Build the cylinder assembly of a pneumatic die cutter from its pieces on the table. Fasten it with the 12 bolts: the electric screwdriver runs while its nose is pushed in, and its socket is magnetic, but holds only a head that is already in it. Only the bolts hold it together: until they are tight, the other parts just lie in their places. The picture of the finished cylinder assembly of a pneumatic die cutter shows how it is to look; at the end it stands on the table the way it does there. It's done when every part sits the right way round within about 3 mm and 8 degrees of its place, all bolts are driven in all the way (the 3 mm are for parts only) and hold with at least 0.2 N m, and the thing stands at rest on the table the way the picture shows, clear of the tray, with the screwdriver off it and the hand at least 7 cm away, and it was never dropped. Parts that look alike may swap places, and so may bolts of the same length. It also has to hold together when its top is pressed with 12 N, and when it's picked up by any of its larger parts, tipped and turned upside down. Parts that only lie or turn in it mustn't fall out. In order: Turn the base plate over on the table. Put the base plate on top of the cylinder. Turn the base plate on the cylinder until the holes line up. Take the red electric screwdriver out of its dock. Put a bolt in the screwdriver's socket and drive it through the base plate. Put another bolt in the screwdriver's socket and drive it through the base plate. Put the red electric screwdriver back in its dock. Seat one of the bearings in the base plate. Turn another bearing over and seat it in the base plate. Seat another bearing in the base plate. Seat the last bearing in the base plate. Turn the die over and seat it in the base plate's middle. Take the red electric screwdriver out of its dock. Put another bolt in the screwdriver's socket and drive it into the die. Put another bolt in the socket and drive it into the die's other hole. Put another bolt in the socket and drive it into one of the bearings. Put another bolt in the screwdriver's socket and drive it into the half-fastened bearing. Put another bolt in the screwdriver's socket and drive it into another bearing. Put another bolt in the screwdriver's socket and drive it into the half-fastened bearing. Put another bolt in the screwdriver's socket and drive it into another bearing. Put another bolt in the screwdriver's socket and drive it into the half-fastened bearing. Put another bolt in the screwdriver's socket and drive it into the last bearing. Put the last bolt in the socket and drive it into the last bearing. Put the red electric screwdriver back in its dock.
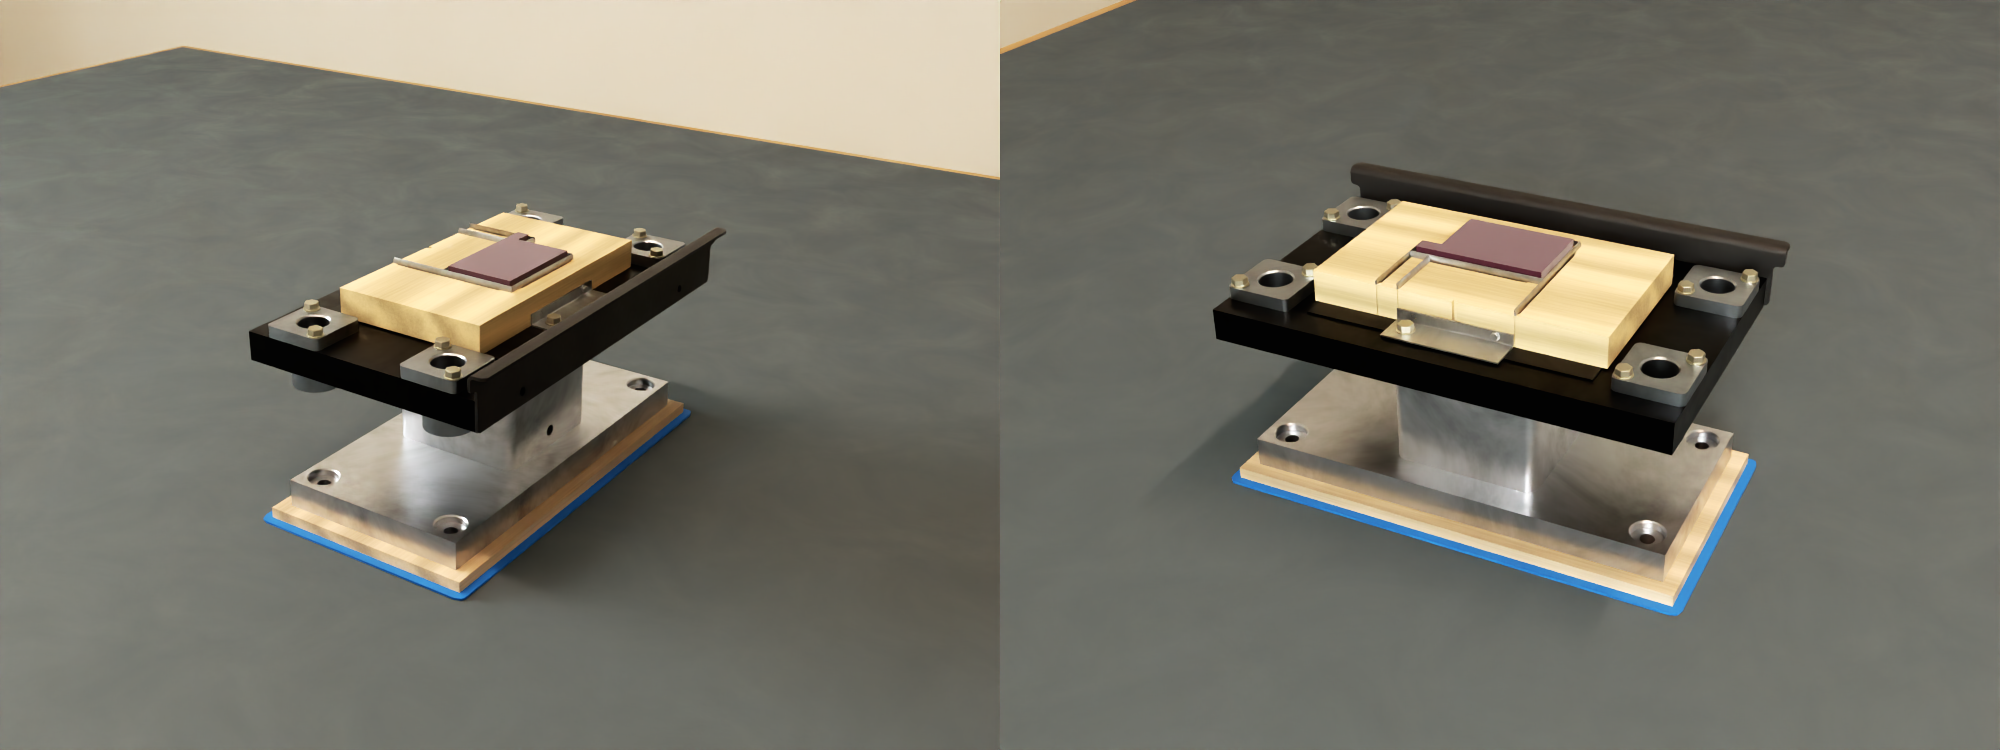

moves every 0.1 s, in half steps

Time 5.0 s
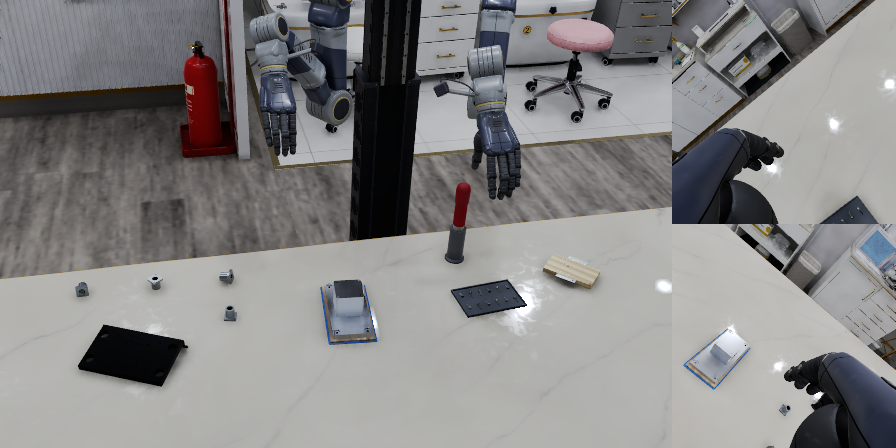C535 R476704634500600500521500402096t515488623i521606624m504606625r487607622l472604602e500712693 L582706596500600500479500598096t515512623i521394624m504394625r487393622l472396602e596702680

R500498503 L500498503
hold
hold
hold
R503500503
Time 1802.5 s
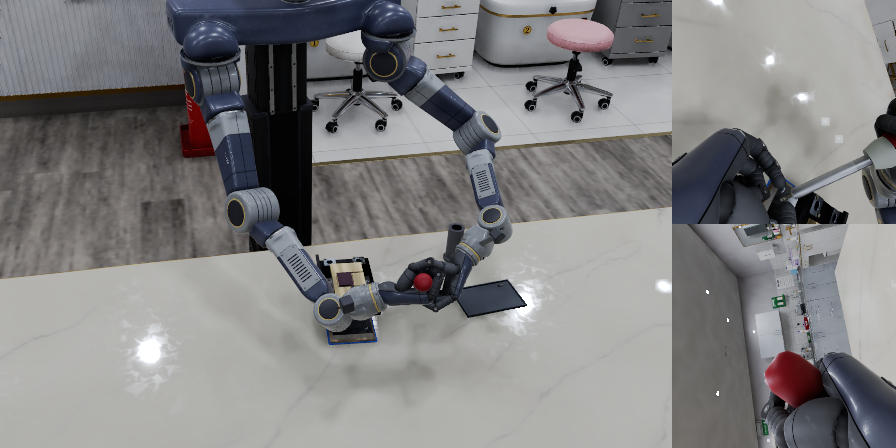C535 R554719546553429546583530452000t535562603i520536571m505536568r491533563l478531560e459728596 L547759568402504478483425563006t517468606i518438608m506456573r490460564l479461558e591721675

Lm500500502r500500502
R497494500r499511491 Lm500500501r500500502l500500501
R497492497
R493488496499500501500 L497500503
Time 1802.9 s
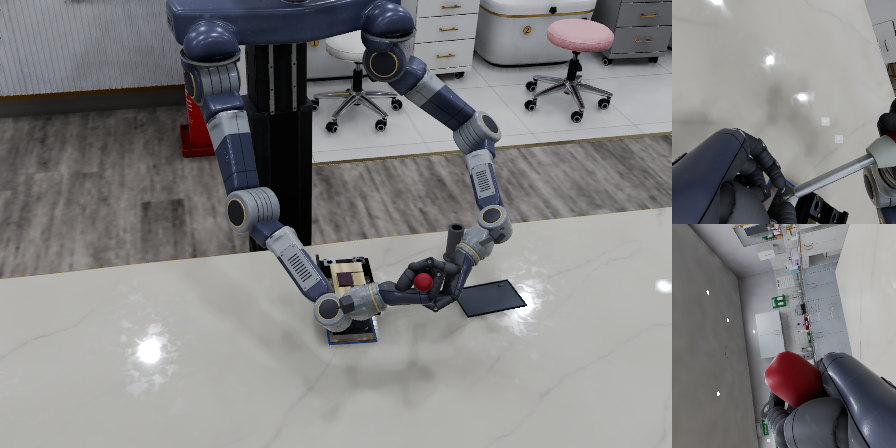C535 R554718545553429546583530452000t535562603i520536571m505536568r491532563l478531560e459728595 L547759569402504478483425563006t517468606i518438608m506456574r490460566l479461559e591721675

R486482497496500501500i502509484m500509488 L497502506
R475478506487500504500 L497504508497502497500r500499500
R462474518480500506500 L497506511493506493500
R446472534472500508500 L494502511487512487500
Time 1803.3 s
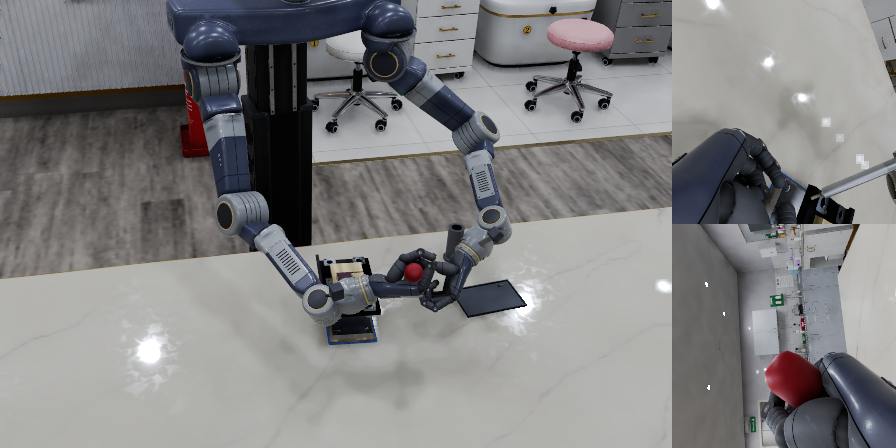C535 R548714547555436554582527449000t535562603i520536571m505536568r491532563l478531560e454731596 L547761570402506481483427567006t517468606i518438608m506456574r490460566l479461559e590722676

R433468552463500511500l501510488 L493496510479518479500e504496496
R423470559458498511500m501509488 L490488507472524472500
R419472563456492507500 L489484503466528469500
R418480562456484501500i501509484l500510488e453510513 L487484501463530466500
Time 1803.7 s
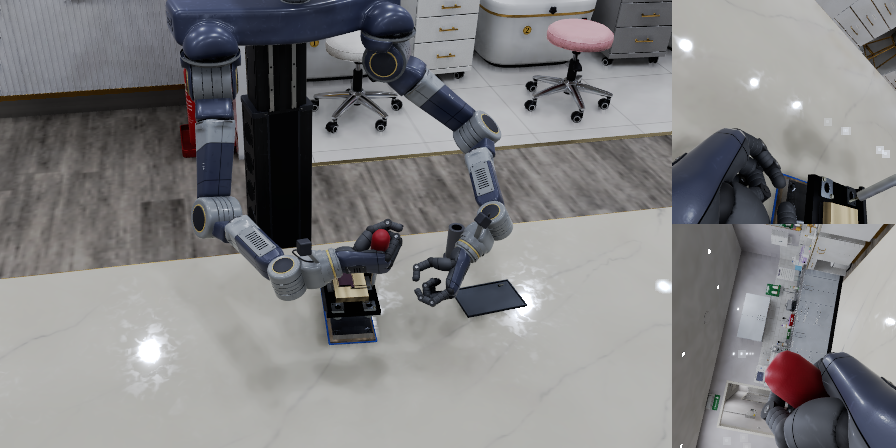C535 R532709561557459572582517445000t535562603i520536571m506536568r491532563l478531560e439738603 L546759572403524496484448584006t517468606i518438608m506456574r490460566l479461559e591722675

R418490559458478497500 L489484503465532465500
R419500555459472493500 L489482503465532465500e509484486
R421510554462466490500 L487480501463530466500
R429514545467470490500 L487482501463530466500
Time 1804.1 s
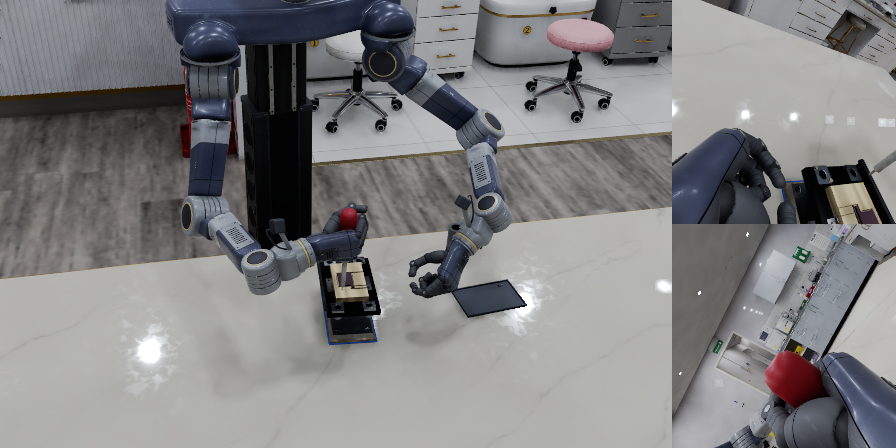C535 R514712573539480590592499460000t535563603i519536571m506536568r491532563l478531560e433739604 L544757572414550508495477597006t517468606i518438608m506456574r490460566l479461559e592719672

R445518532475476491500m500509488 L486482503463532466500
R466520523483482494500i503509484 L484482507463532463500e510488493
R482524513490490496500 L484482507465530465500
R490520507 L484482507463530466500
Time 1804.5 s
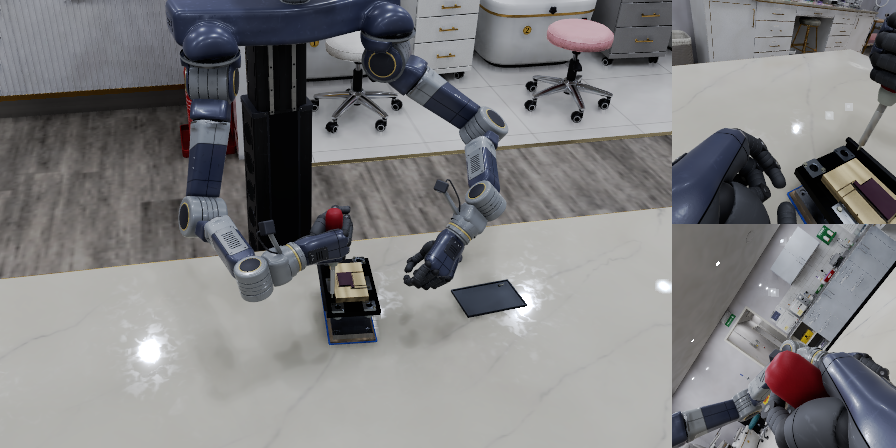C535 R507717577530488595595492469000t535563603i520536571m506536568r491532563l478531560e431739604 L541754573433573509516502599006t517468606i518438608m506456574r490460566l479461559e594717671

R496512504 L484482507463530466500e506488497
R497506503497498500500m499509488 L484482507463530466500
Rl499510488 L484484507463532466500
L484486507465532465500
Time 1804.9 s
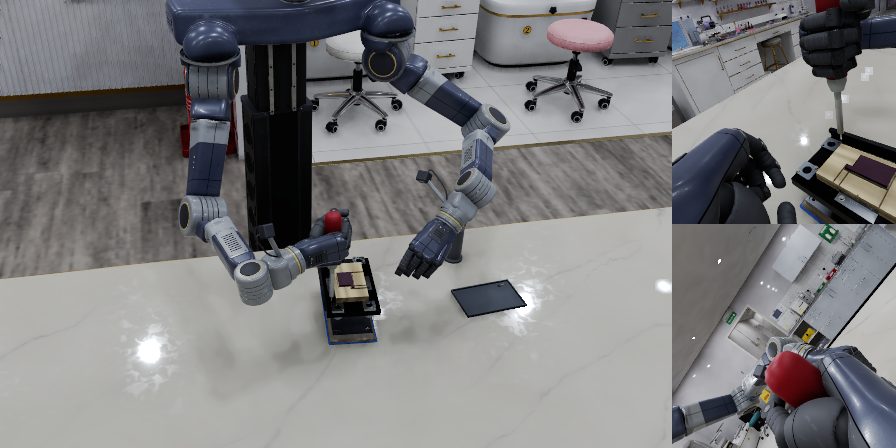C535 R507718577529488595595491470000t535563603i520536571m505536568r491532563l478531560e431739604 L539751574455590499542522588006t517468606i518438608m506456574r490460566l479461559e595715671

L486486508465530465500e507490499
Rr499512492 L486488508466528469500
L486488508469526472500
L489490508477520477500
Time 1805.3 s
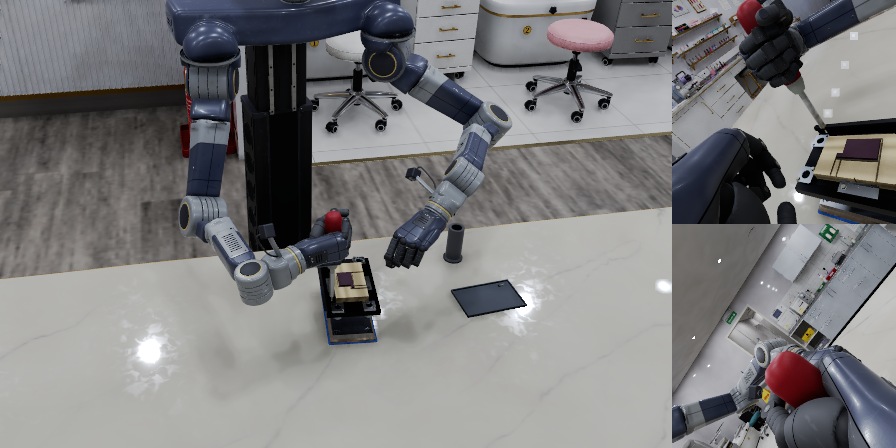C535 R507718577529488595595491470000t535563603i520536571m505536568r491533563l478531560e431739604 L537749575476596484564529571006t517468606i518438608m506456574r490460566l479461559e596714672

Rm500509488 L493494507486512486500
L496496504493506493500
L499498501
hold
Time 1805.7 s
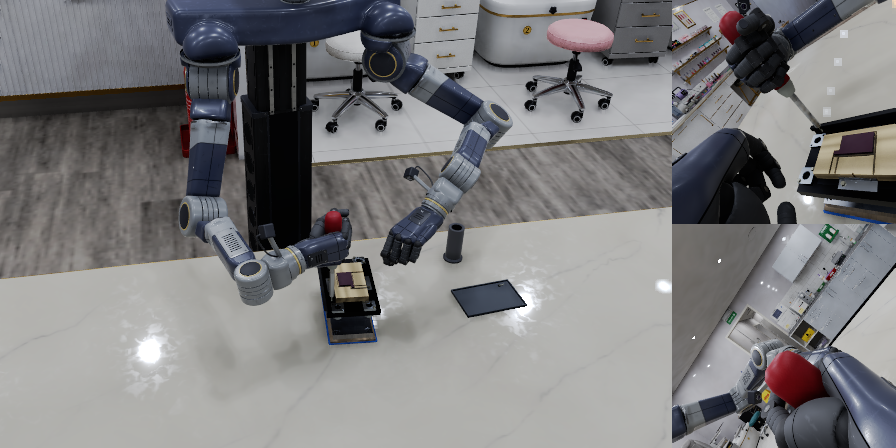C535 R507718577529488595595491470000t535563603i520536571m505536568r491533563l478531560e431739604 L537749575480596480569529567006t517468606i518438608m506456574r490460566l479461559e596714672

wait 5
Rm501509488r498511491
Rl500510488
hold
hold
hold
Rm500509488
hold
hold
hold
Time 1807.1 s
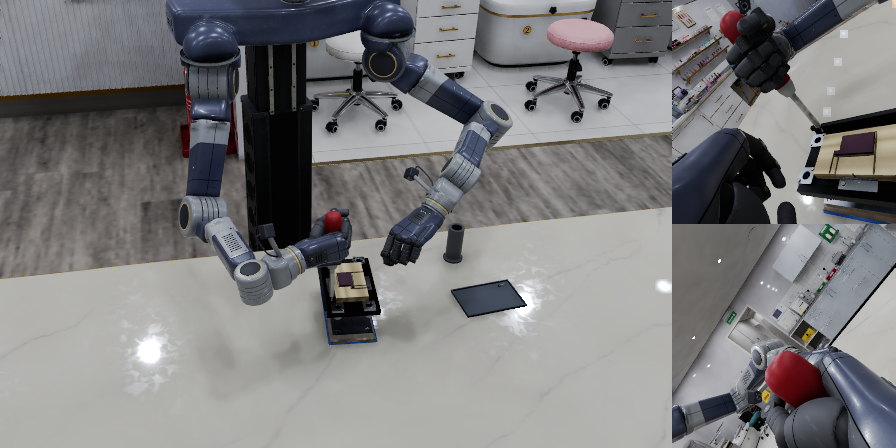C535 R507718577529488595595491470000t535563603i520536571m506536568r490532563l478531560e431739604 L537749575479596480568529567006t517468606i518438608m506456574r490460566l479461559e596714672

hold
Rr499512492
hold
Rm499509488
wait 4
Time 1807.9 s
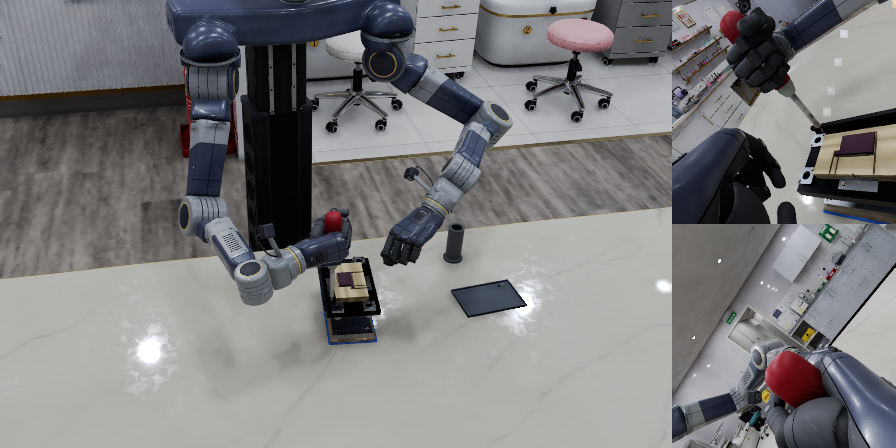C535 R507718577529488595595491470000t535563603i520536571m505536568r491532563l478531560e431739604 L537749575479596480568529567006t517468606i518438608m506456574r490460566l479461559e596714672

hold
Rm500509488
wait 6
Ri503510484
Rm501509488
hold
hold
Rr499511491
hold
Rm500509488l501510489
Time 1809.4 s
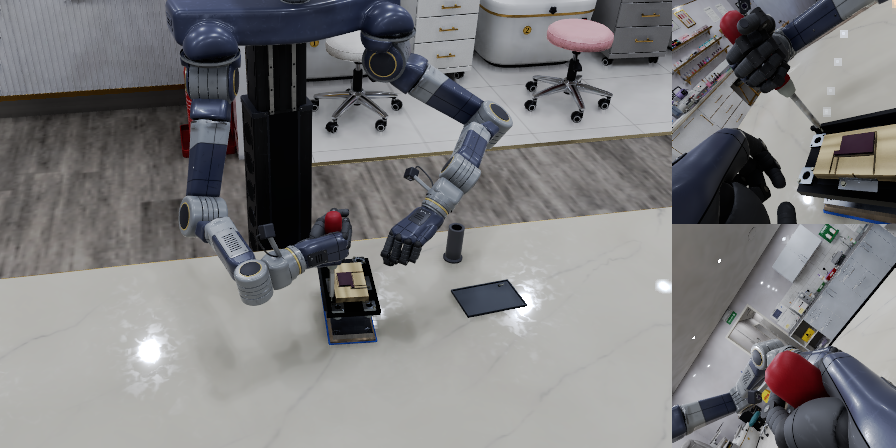C535 R507718577529488595595491470000t535562603i520536571m506536568r491532563l478531560e431739604 L537749575479596480568529567006t517468606i518438608m506456574r490460566l479461559e596714672

hold
hold
hold
Rl500510489
hold
Rm499509488
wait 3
Rl499510489
hold
